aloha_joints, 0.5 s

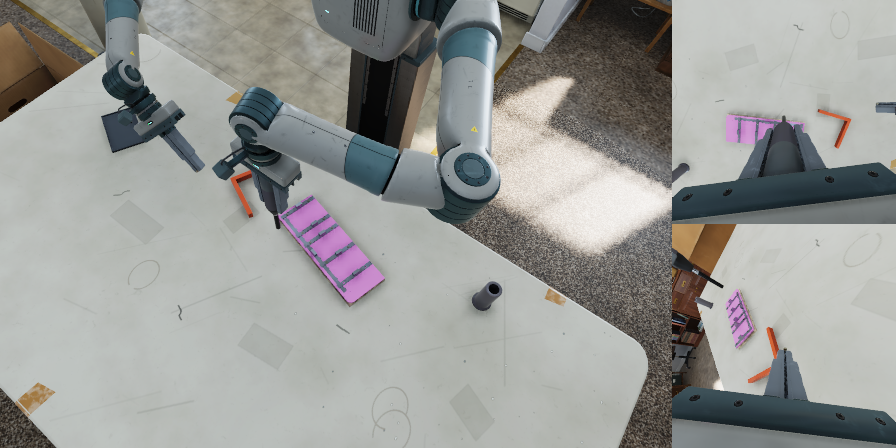R joints 56 56 -74 104 -74 52 6, 548 -172 99, 0 70 -71, 43 -64 -63, 2. L joints 87 32 -80 107 -90 98 -105, 572 128 260, -1 0 -100, 0 -100 0, 37. Torso joints 733. Base. Camera 890 502 1056, -39 -26 -88, -60 80 3
[1.516, 0.567, -1.405, 1.875, -1.572, 1.715, -1.839, 0.29, 0.973, 0.971, -1.296, 1.811, -1.297, 0.914, 0.110, 0.01, 0.733, 0.000, 0.000, 0.000]

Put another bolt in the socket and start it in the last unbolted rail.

[1.514, 0.568, -1.405, 1.877, -1.573, 1.713, -1.839, 0.00, 0.822, 0.745, -1.166, 1.742, -1.225, 0.767, -0.589, 0.00, 0.735, 0.000, 0.000, 0.000]
